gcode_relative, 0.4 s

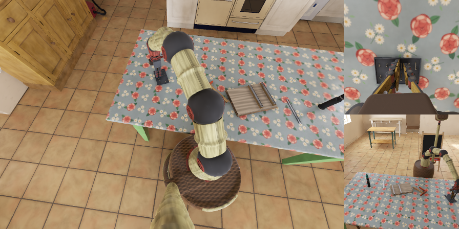R 756 52 785, 1 0 -100, 100 2 1, 11. Base. Camera 37 173 1631, 38 -13 -92, -31 -95 0

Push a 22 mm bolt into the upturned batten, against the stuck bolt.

G91 G1 X-0.8 Y0.4 Z-2.2 A0.0 B0.0 C0.0 S0.3
